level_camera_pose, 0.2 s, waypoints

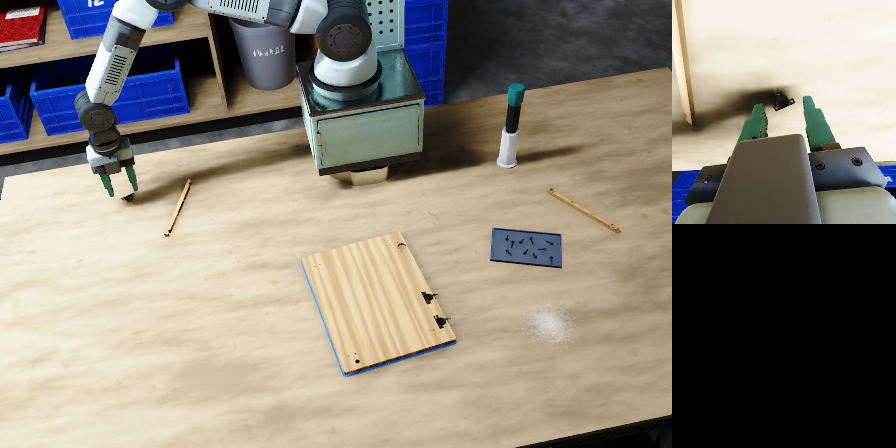R -578 1121 1260, 0 100 0, -95 0 -30, 46. Camera 1173, -5 71 70, 100 6 0
R356780565500600500405500470046

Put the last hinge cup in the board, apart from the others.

R356782566500600500411500454046
